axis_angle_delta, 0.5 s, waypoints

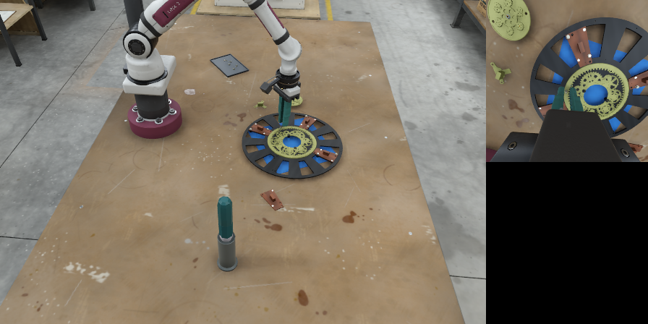R 416 1 801, 0 0 -100, 61 -80 0, 11. Camera 385 -996 1563, -7 72 -69, 100 10 0

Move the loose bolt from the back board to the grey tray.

position: -0.7 -0.5 -0.5; rotation: 0.00 0.00 1.00 2.5
